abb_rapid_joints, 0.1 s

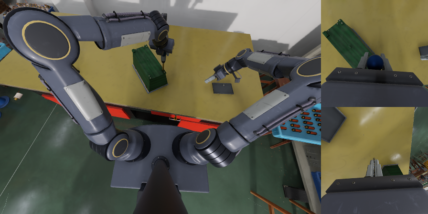R joints 36 38 20 87 -1 62 -71, 486 -287 877, -1 52 -85, -79 52 33, 2. L joints -21 31 14 90 -44 48 38, 546 7 1035, 48 -12 -87, -26 -97 0, 35. Torso joints 480. Base. Camera 30 2 1469, 39 2 -92, 5 -100 0
T_ROB_R: MoveAbsJ [35.6,37.5,19.7,86.5,-1.3,61.8,-71.0], vmax, fine, tool0;
T_ROB_R: g_MoveTo 1.7;
T_ROB_L: MoveAbsJ [-20.5,31.5,14.2,90.0,-43.5,48.3,38.0], vmax, fine, tool0;
T_ROB_L: g_MoveTo 35.3;
Set_torso [479.9];
Set_base [0.0,0.0,0.0];

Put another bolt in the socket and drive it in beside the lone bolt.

T_ROB_R: MoveAbsJ [34.6,37.3,17.8,87.4,7.9,64.3,-54.2], vmax, fine, tool0;
T_ROB_R: g_MoveTo 0.3;
T_ROB_L: MoveAbsJ [-20.2,31.9,14.0,90.5,-43.6,47.5,38.2], vmax, fine, tool0;
T_ROB_L: g_MoveTo 0.2;
